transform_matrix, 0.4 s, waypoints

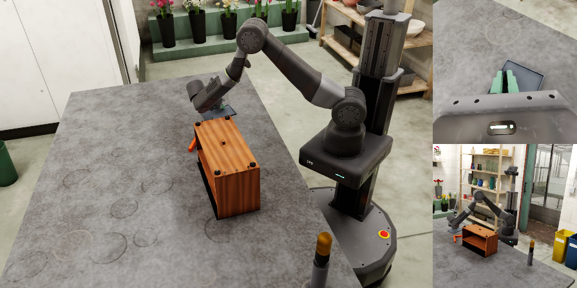R 145 -575 19, -71 -10 -70, -12 99 -1, 10. Base. Camera 1167 478 867, -55 -60 -59, -69 72 -8
matrix: -0.698 -0.125 -0.705 0.145 -0.081 0.992 -0.095 -0.575 0.712 -0.009 -0.702 0.019; gripper: 0.010
base: 0.000 0.000 0.000

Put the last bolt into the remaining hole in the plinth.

matrix: -0.701 -0.124 -0.702 0.145 -0.081 0.992 -0.094 -0.574 0.708 -0.009 -0.706 0.020; gripper: 0.000
